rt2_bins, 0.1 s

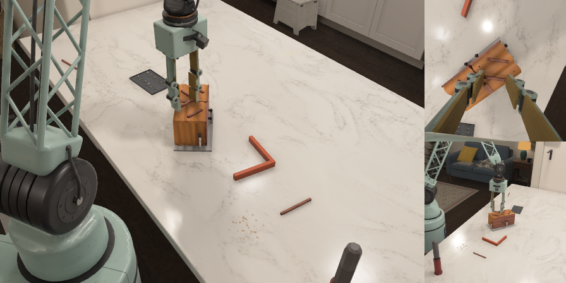R 554 -87 141, 0 0 -100, -85 53 0, 54. Base. Camera -384 -426 822, 73 20 -65, 26 -97 0

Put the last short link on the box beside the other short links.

0 128 128 127 128 128 130 183 128 128 128
